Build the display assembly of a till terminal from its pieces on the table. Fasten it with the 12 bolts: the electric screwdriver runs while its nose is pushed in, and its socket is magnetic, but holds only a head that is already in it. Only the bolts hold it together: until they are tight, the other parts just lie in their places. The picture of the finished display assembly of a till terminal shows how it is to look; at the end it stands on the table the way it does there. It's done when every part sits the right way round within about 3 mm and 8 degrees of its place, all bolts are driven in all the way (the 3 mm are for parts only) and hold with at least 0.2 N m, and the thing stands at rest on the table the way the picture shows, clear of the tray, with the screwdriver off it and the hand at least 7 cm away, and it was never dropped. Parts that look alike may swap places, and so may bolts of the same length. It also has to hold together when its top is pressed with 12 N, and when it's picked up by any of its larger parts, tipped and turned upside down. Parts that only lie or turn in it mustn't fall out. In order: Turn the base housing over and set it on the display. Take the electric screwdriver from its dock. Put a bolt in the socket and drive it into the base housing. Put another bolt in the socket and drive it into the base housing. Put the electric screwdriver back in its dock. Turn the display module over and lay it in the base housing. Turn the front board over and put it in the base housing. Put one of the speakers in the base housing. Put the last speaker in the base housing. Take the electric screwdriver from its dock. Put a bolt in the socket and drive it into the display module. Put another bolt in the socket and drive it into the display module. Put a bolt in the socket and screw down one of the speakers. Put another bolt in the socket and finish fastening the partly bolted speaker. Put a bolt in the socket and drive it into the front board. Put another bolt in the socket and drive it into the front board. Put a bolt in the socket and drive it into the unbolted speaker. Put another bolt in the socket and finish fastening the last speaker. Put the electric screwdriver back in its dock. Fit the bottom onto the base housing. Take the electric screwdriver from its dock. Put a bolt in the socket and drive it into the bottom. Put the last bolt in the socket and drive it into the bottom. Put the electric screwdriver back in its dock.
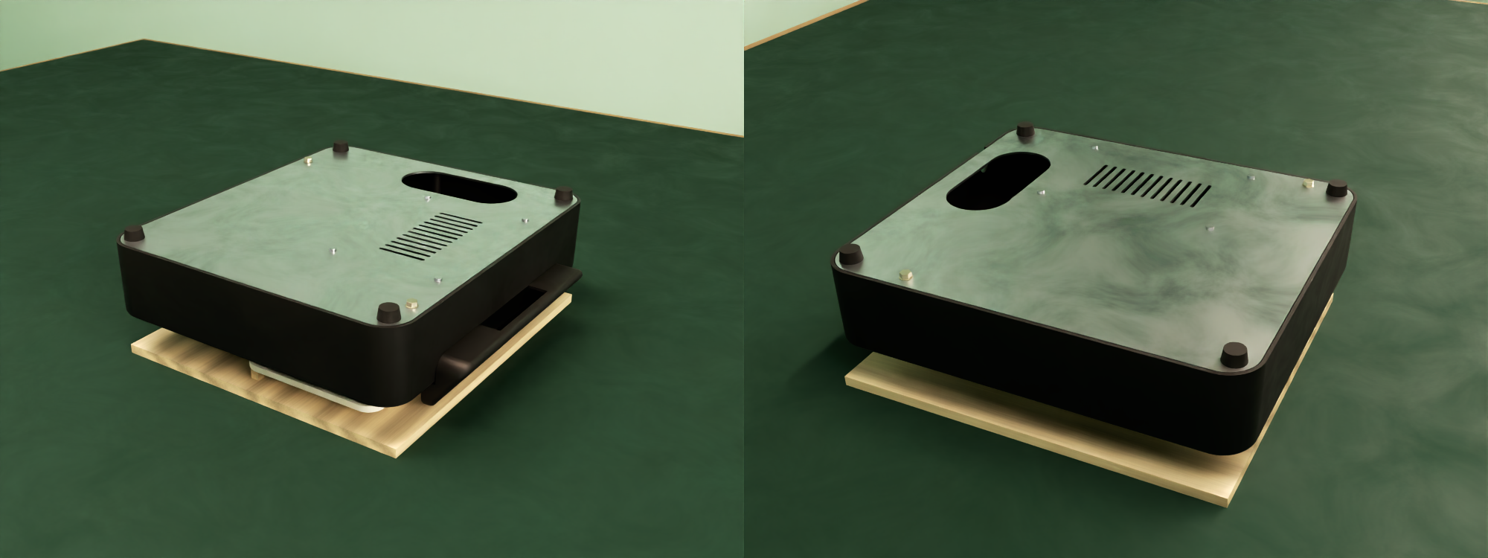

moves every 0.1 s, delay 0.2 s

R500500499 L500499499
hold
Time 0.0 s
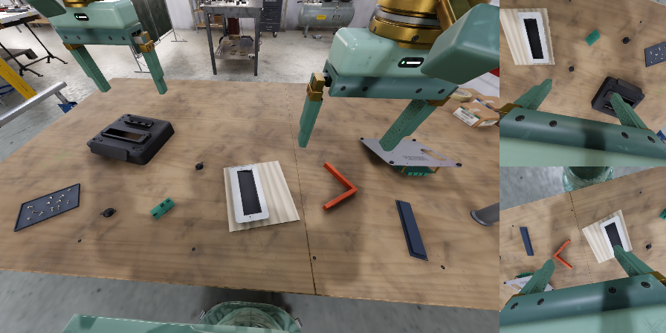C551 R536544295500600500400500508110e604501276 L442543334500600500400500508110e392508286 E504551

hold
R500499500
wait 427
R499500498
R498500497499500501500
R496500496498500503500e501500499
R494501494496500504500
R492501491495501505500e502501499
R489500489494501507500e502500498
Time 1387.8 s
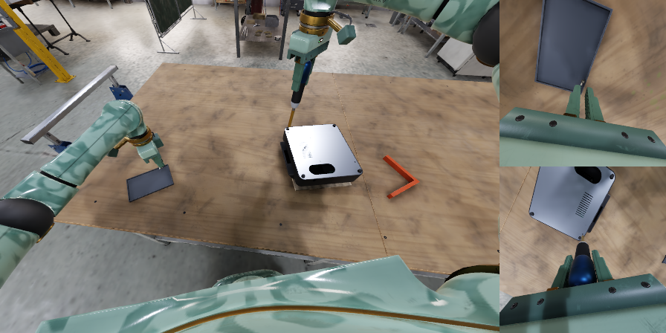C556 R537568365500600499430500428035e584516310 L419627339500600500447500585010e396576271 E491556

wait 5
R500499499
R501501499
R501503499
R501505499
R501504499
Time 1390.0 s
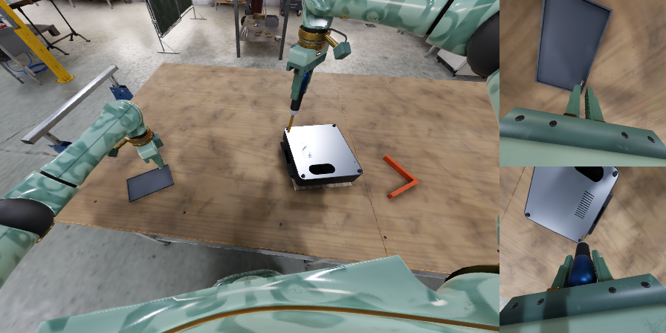C556 R537575365500600499430500428035e586520311 L419627339500600500447500585010e396576271 E491556

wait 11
R500499500
R500502500
R500505500
R501507499
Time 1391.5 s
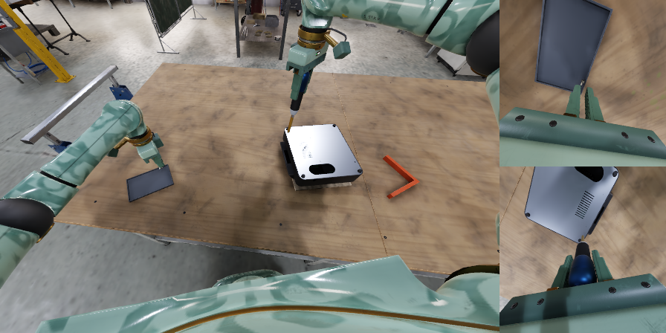C556 R537575365500600499430500428035e585520311 L419627339500600500447500585010e396576271 E491556

hold
hold
R500504499
R500505499
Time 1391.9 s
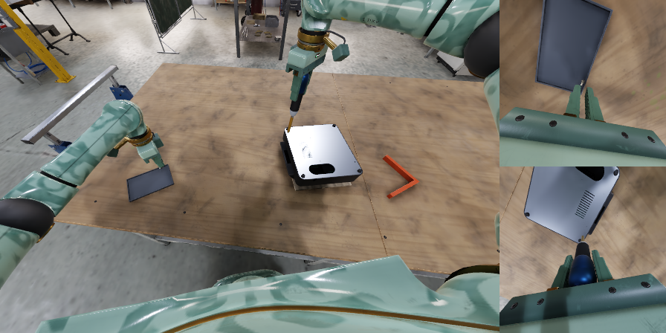C556 R537576365500600500431500428035e586520311 L419627339500600500447500585010e396576271 E491556

hold
R501505500
R501505500
R500506499
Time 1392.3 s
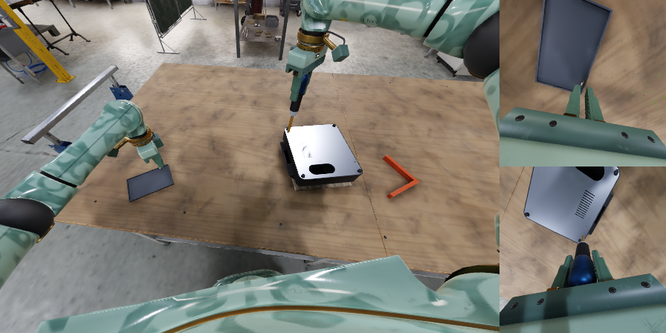C556 R537576365501600500431500428035e585520311 L419627339500600500447500585010e396576271 E491556

hold
hold
hold
hold
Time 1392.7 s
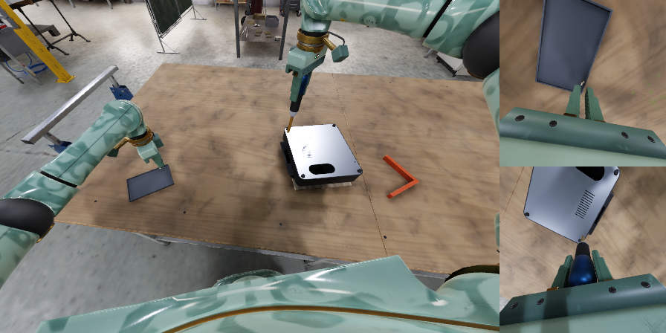C556 R537576365501600500431500428035e585521311 L419627339500600500447500585010e396576271 E491556

hold
hold
hold
hold
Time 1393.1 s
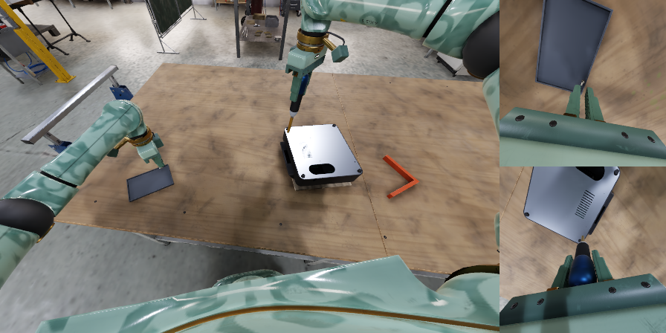C556 R537576365501600500431500428035e585521311 L419627339500600500447500585010e396576271 E491556

hold
Re503517502
R501505500
R501506500
